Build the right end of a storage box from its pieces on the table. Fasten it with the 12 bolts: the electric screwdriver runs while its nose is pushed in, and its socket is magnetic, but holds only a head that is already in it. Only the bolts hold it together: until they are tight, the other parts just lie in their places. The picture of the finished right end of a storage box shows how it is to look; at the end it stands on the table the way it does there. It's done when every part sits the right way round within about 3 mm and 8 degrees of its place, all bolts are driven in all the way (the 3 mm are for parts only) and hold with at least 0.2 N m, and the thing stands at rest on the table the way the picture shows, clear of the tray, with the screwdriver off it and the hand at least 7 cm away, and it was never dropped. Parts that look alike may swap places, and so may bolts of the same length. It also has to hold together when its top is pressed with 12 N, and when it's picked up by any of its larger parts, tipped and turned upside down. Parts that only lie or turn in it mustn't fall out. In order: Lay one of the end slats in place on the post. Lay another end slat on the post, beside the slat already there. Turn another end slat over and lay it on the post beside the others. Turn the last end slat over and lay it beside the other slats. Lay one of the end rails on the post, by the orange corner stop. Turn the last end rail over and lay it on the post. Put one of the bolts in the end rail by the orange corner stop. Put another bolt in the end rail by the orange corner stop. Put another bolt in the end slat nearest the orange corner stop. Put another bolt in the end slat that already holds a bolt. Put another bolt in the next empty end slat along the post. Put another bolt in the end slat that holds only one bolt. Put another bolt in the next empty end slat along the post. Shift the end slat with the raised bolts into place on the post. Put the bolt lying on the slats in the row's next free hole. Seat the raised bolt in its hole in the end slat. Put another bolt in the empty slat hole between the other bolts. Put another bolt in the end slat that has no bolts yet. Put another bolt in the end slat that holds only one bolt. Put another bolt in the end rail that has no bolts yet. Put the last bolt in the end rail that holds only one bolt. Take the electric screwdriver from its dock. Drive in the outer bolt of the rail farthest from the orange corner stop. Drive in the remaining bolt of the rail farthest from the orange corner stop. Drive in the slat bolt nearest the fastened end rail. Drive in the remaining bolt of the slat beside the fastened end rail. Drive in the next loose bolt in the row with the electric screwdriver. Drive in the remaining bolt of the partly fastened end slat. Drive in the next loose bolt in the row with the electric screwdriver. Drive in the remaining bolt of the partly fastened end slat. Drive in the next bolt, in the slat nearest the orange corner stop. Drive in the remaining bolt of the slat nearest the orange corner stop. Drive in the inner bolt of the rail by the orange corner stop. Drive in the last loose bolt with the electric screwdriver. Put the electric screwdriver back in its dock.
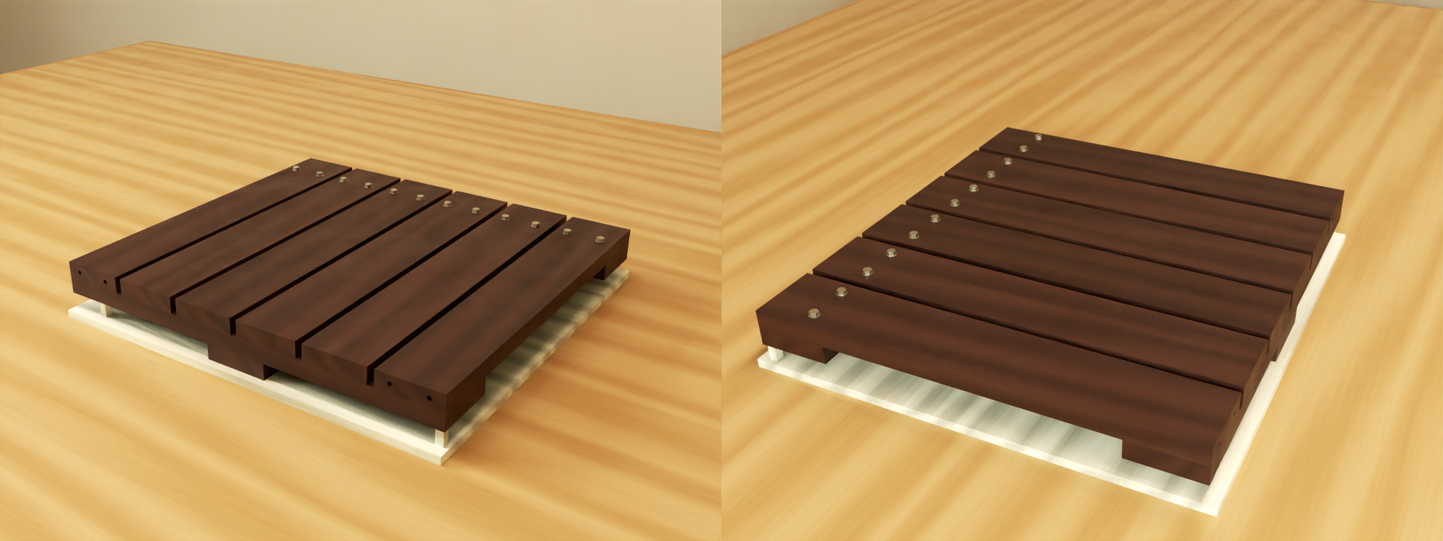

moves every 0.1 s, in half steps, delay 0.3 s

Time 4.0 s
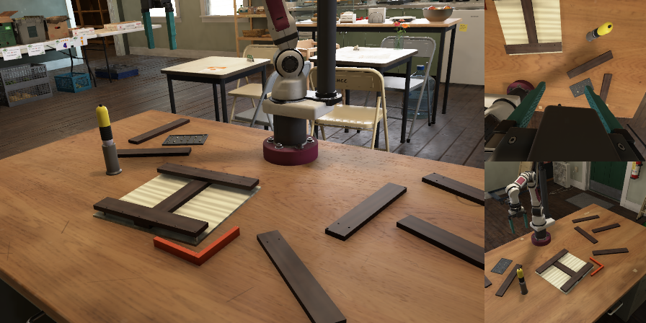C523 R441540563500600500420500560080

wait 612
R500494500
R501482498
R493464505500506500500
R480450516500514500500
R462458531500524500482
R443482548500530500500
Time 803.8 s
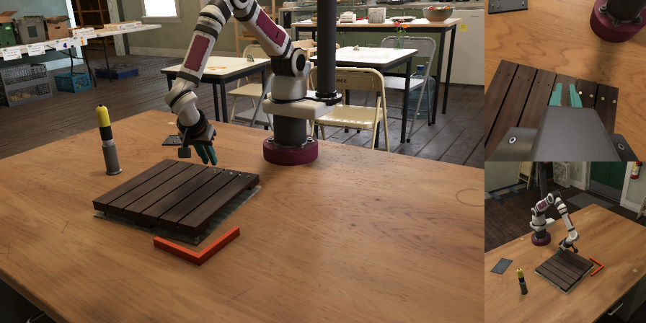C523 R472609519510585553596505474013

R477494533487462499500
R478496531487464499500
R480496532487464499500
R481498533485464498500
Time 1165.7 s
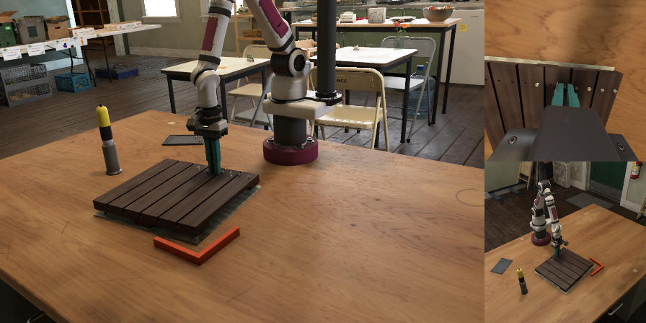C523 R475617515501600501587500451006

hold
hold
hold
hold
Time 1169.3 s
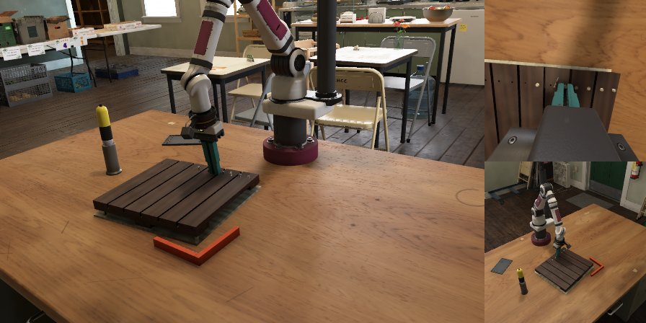C523 R475617516509599514587499451006

R500504500504500497500
R498504499504500497500
hold
R500502500504500497500
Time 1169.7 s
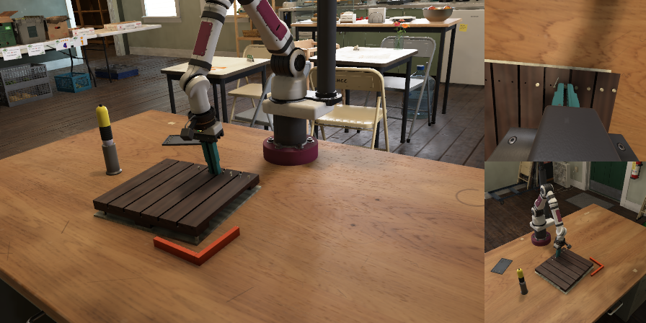C523 R475617516510598516587499451006

hold
R500502500504500497500
hold
R500502500504500497500
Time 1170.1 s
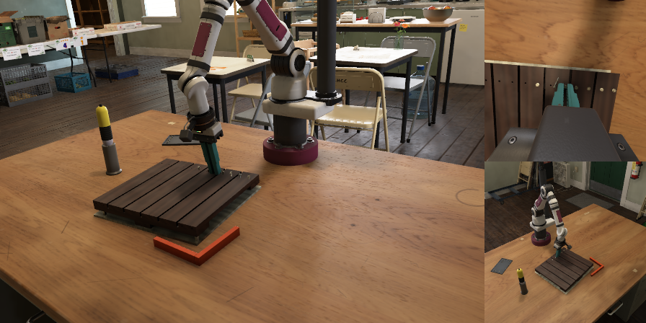C523 R475617516511598518587499451006

hold
R500502500503500499500
R500502500504500497500
hold
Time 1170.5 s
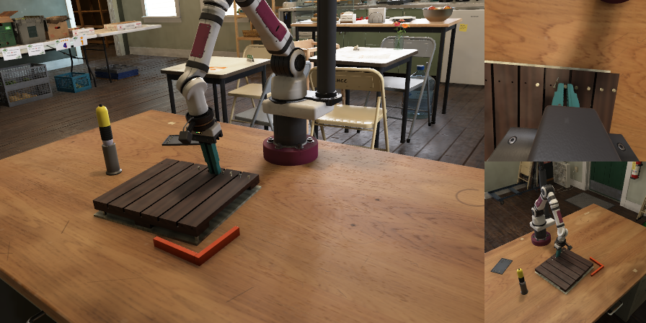C523 R475616516512597520587499451006

R500502500504500497500
hold
R500502500504500497500
hold
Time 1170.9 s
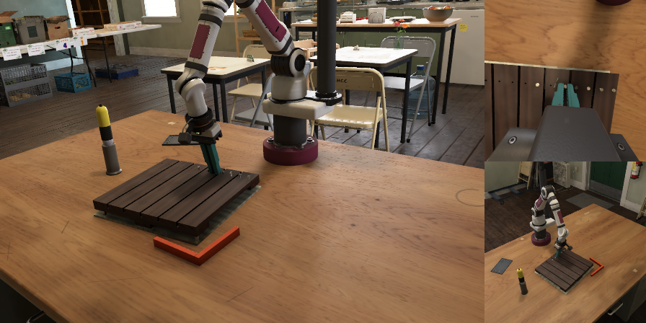C523 R475616516513597522587499451006

R500502500504500497500
hold
R500502500503500499500
R500502500504500497500
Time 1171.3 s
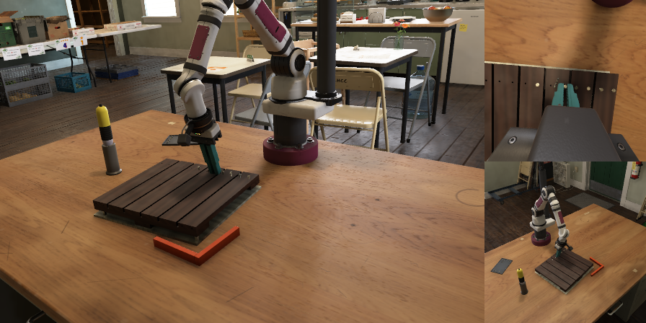C523 R475616516514596524587499451006

hold
R500502500504500497500
hold
R500502500504498497500
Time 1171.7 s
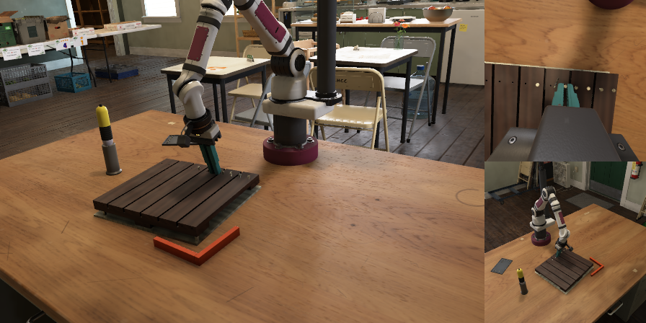C523 R475616516515595526587499451006

hold
R499502502503500499500
R499502502503500499500
R500502500504500497500
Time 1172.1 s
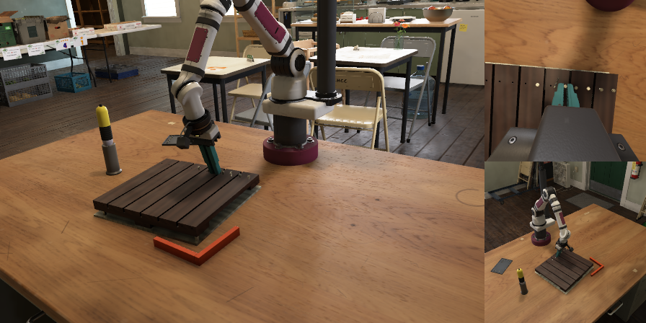C523 R475616516516595528587499451006

R500502500504500497500
R500502500504500497500
hold
R500502500503500499500
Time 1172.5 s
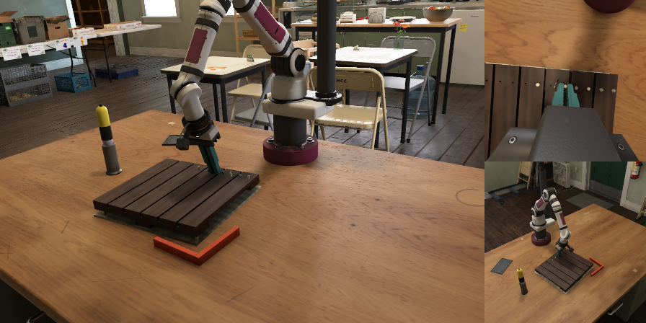C523 R475616516517594530587499451006

R500502500504500497500
hold
R500502500504500497500
hold
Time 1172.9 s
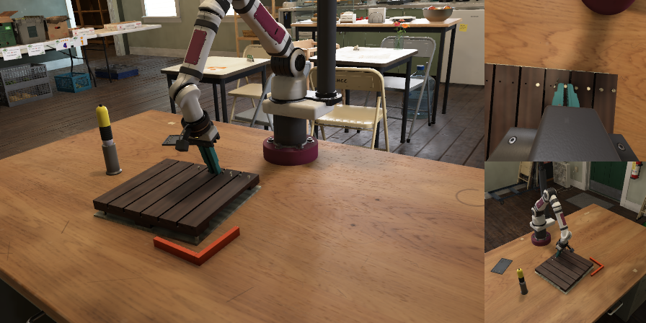C523 R475616516518593532587500451006

hold
R499504502503500499500
R499502502504500497500
hold
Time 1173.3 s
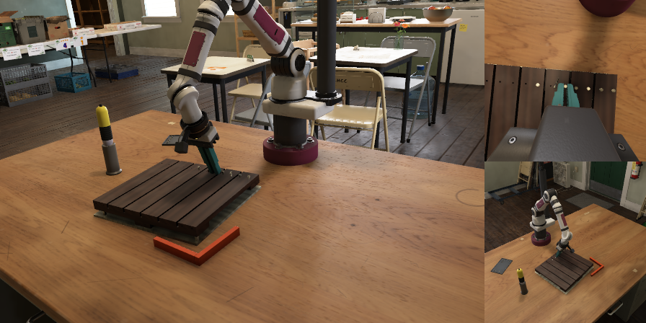C523 R475616516519592533587500451006

hold
R500502500503498499500
hold
hold
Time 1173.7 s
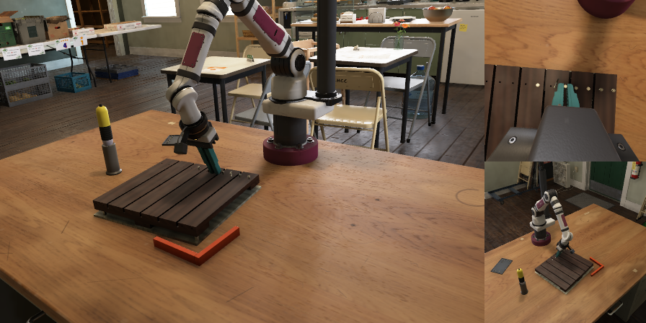C523 R475616516520592534587499451006

hold
hold
hold
hold
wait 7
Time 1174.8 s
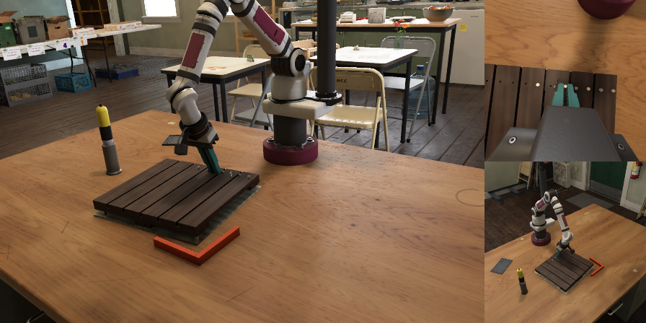C523 R475616516520591535587500451006

hold
hold
hold
hold
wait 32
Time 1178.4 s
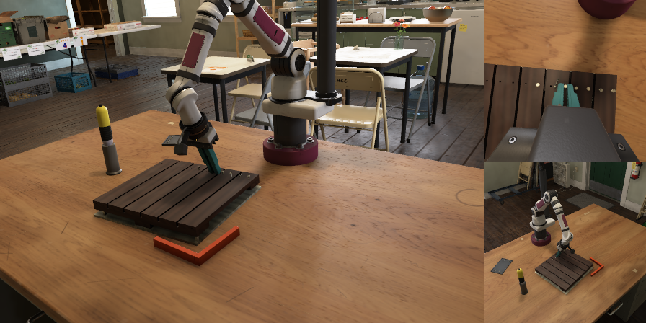C523 R475616516520591535587500451006

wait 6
R500502500500500500515
R500502500500500500506
R500500500
hold
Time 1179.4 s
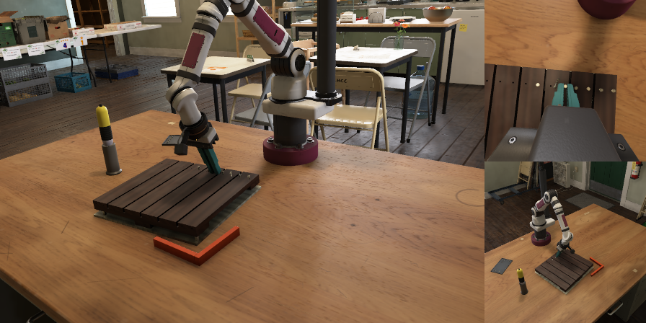C523 R475616516520591535587500451008

hold
hold
hold
hold
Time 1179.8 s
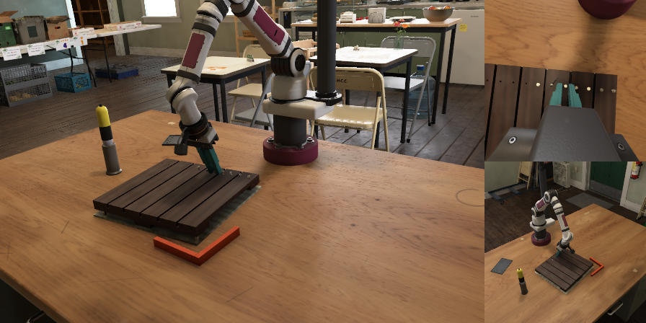C523 R475616516520591535587500452012

hold
hold
hold
hold
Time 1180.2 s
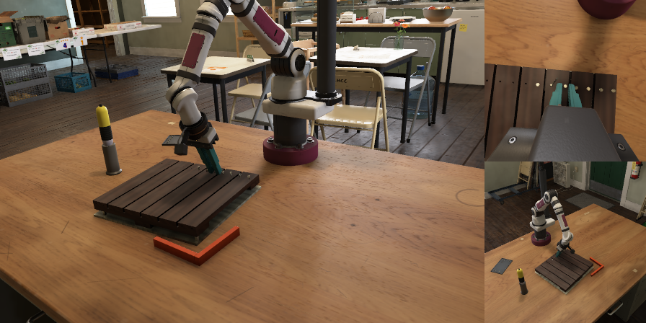C523 R475616516520591535587500451012

hold
hold
hold
hold
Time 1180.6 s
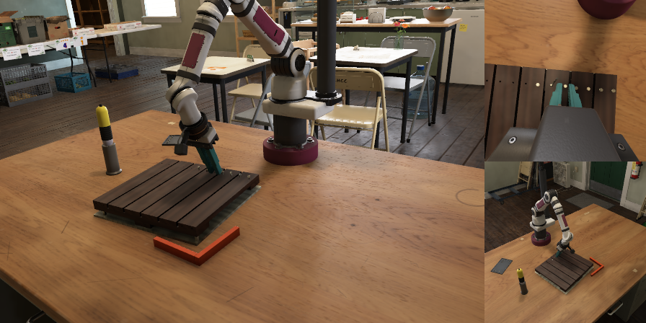C523 R475616516520591535587500451012

hold
hold
hold
hold
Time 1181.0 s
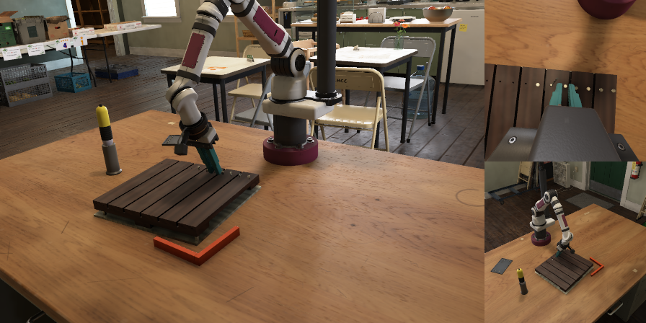C523 R475616516520591535587500451012

hold
hold
hold
hold
hold
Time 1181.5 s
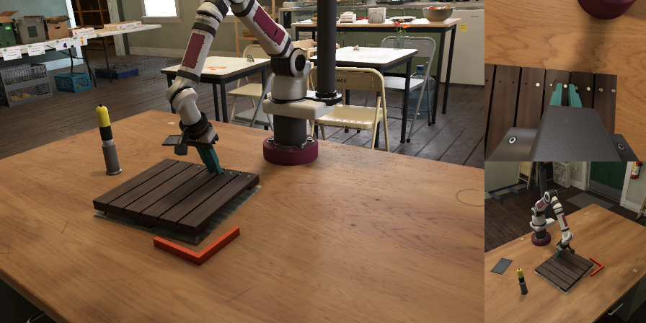C523 R475616516520591535587500451012

hold
hold
hold
hold
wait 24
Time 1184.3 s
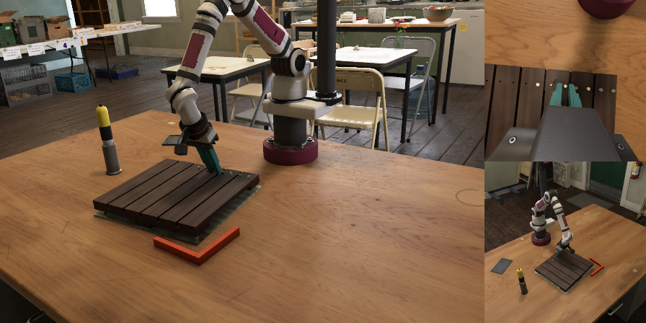C523 R475616516520591535587500451012

hold
hold
hold
hold
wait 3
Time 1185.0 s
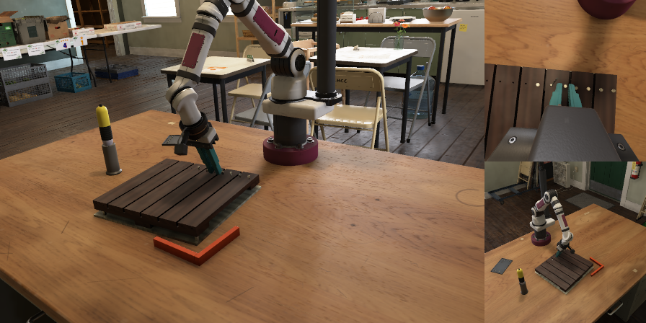C523 R475616516520591535587500451012

hold
hold
hold
hold
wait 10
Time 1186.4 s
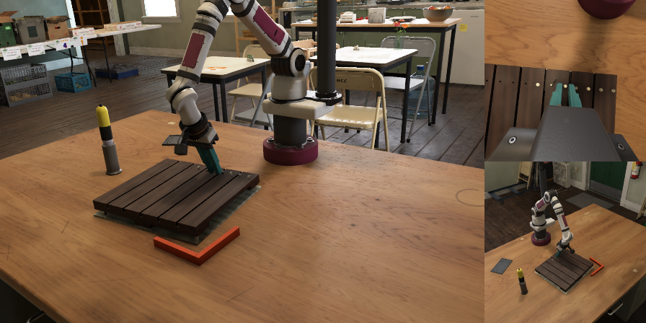C523 R475616516520591535587500451012

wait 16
R500496500
R500486500498498499500
R500480500496492503500
R498482499491480504500
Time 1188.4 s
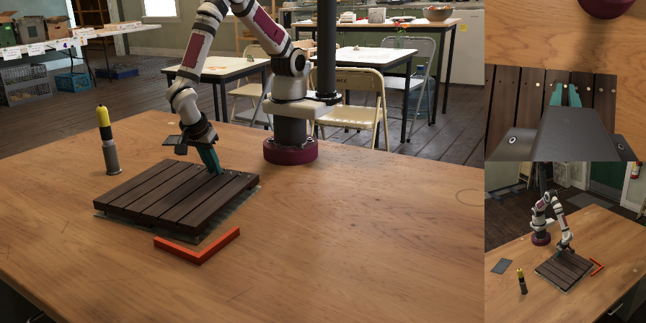C523 R475616516520591535587500451012

R497486498487470507500
R495488497485464506500
R497490496484464505500
R497490496483464502500
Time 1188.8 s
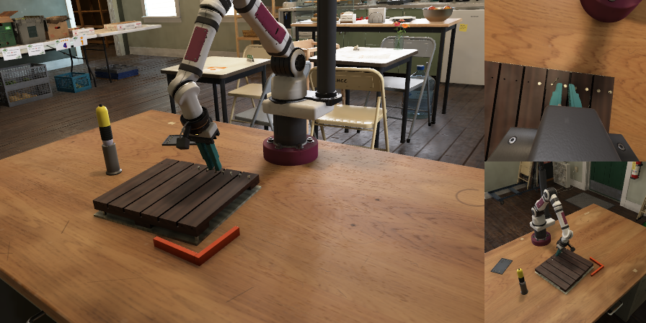C523 R475613516515593533592499460012

R497490496483464502500
R496492495483464502500
R496492495483464502500
R497492496484466500500
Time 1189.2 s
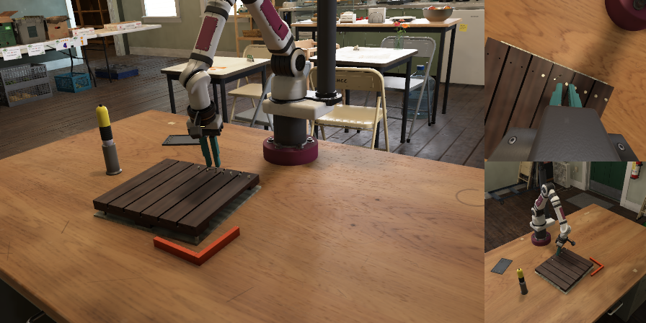C523 R474610515505597524599499485012

R497492498483466497500
R497494498483464497500
R497494498484464496500
R497494498484464496500
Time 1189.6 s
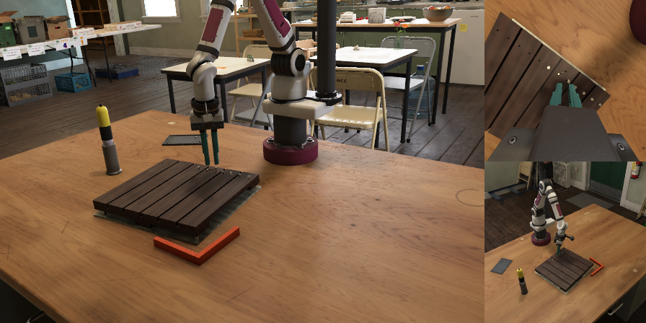C523 R474609514499599512599500510012

R497496498483464493500
R497498498483464493500
R496498500486464492500
R497498501486464492500
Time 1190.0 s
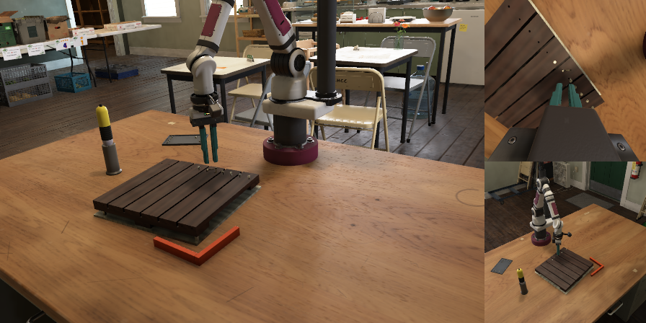C523 R473608514501600500594499535012

R497498501485464489500
R496498503485464489500
R496500503488464489500
R498500503489464487500
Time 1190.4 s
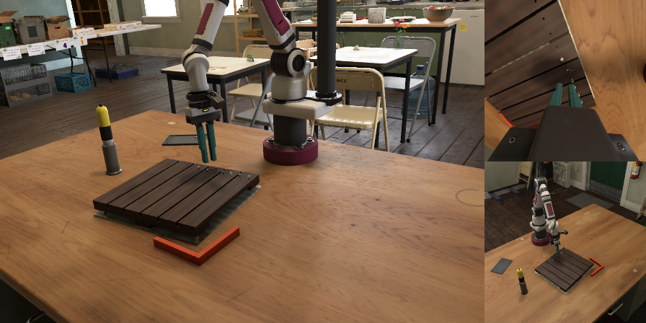C523 R472607514508599490582500558012

R498500503489464487500
R498502503489464487500
R498502503492464486500
R497504505492464486500
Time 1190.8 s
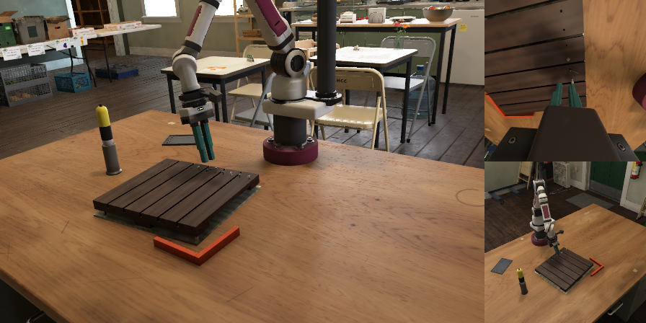C523 R472607514520597485564499577012

R497504505493464484500
R499504506494464483500
R498504508495464484500
R498506508495464484500
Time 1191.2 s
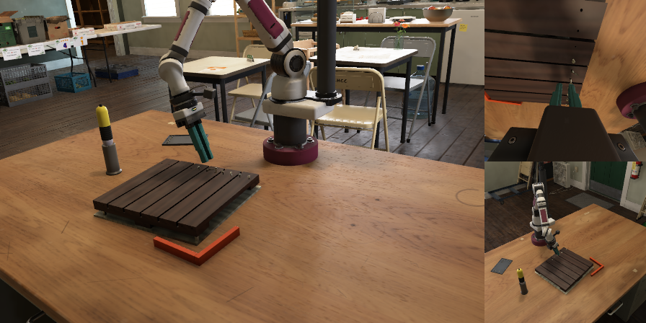C523 R471608515533593485543500590012

R498506508495464484500
R498506508497466485500
R498504508500466484500
R501504507501464482500
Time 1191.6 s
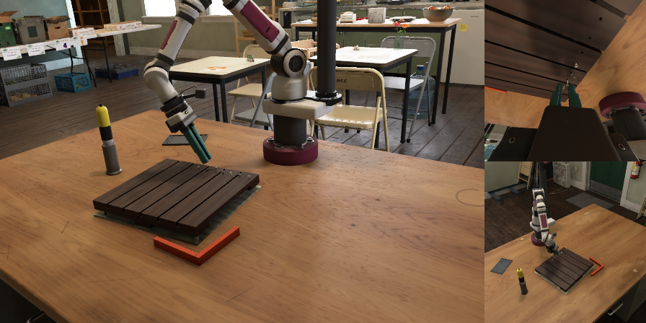C523 R471608516547588492518500598012

R501506507501464482500
R501506507503464483500
R501506507504464484500
R502508508504464484500
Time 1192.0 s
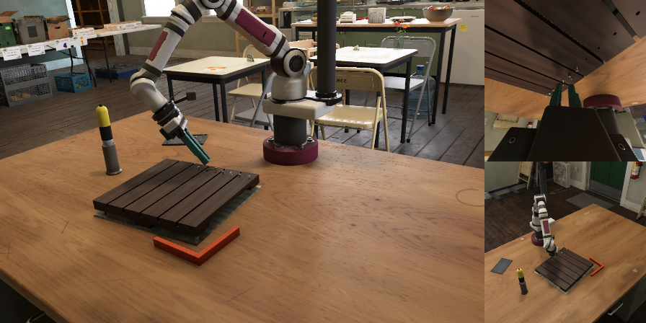C523 R471609518558581505492500600012

R501512507503468486500
R500516504503476490500
R501516503503486495500
hold
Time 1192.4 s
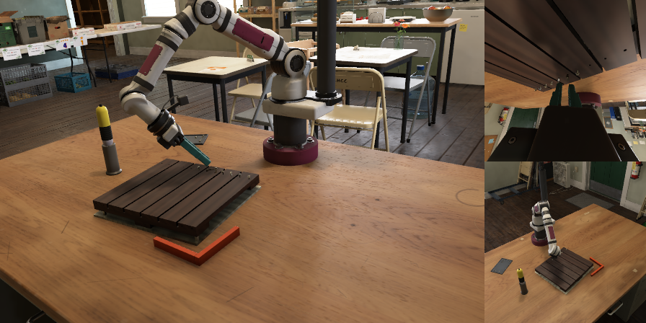C523 R471611519564574522467500595012

hold
R500500500500500500500
hold
hold
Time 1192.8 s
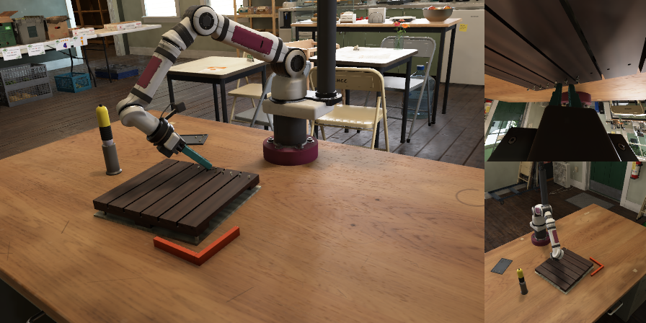C523 R471613520564571529459500591012

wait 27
R500502500
R500504500500498500500
R500506500
R501508498500498500500
R501508498500498500500
R500508500500496500500
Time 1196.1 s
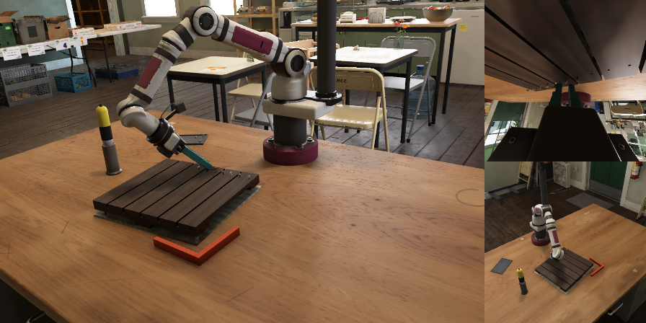C523 R471614520564571530458500591012

R497508501
hold
R500502500
R500502500499500502488
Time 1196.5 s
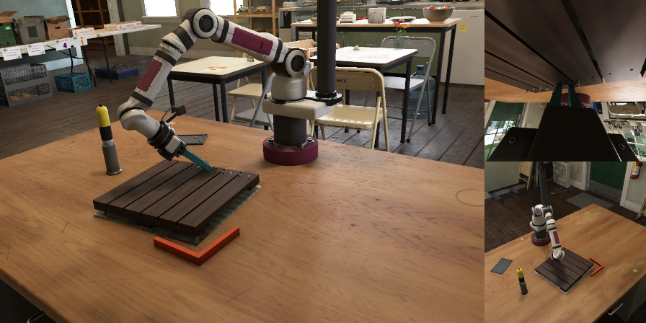C523 R471615520564571531457499590012

hold
hold
hold
hold
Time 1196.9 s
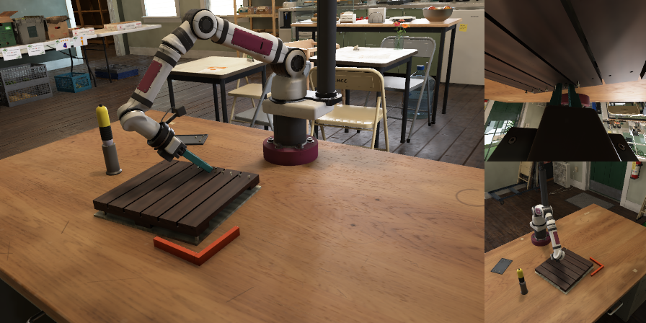C523 R471616520563571531457500590011

hold
hold
hold
hold
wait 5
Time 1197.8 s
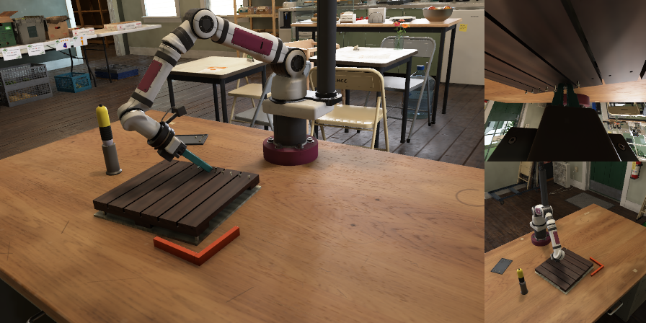C523 R471616520563571531456500590006

hold
hold
hold
hold
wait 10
